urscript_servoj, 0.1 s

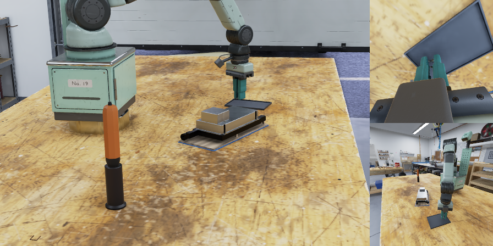R joints -34 64 7 84 -12 33 -3, 430 316 32, 1 0 -100, 78 -63 1, 11. Camera 637 -1728 570, -19 94 -30, 98 19 -2
servoj([-0.6014, 1.1168, 0.1193, 1.4621, -0.2084, 0.5699, -0.0593])
rq_move(226)

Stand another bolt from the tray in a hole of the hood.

servoj([-0.6216, 1.1119, 0.0846, 1.4697, -0.1536, 0.5620, 0.0571])
rq_move(232)
